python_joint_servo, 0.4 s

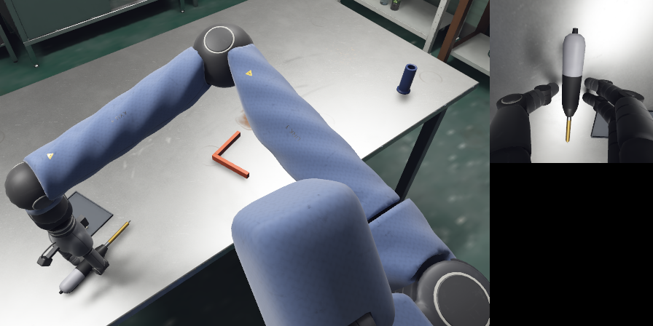R joints 107 -7 -107 98 -72 13 163, 614 258 22, 3 -5 -100, 86 50 0, 44, tips 0 -34 176, 15 32 177, -15 32 178. Torso joints 516. Base. Camera -23 142 997, 58 -30 -76, -46 -89 0
arm.servo_j([1.875, -0.114, -1.864, 1.702, -1.260, 0.236, 2.848])
arm.gripper.move(0.044)
arm.move_thumb(0.000, -0.034, 0.176)
arm.move_index(0.015, 0.032, 0.177)
arm.move_middle(-0.015, 0.032, 0.178)
torso.move(0.516)
base.move(0.000, 0.000, 0.000)

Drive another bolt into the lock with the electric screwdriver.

arm.servo_j([1.875, -0.114, -1.863, 1.701, -1.263, 0.238, 2.846])
arm.gripper.move(0.042)
arm.move_thumb(0.000, -0.032, 0.176)
arm.move_index(0.015, 0.030, 0.178)
arm.move_middle(-0.015, 0.030, 0.178)
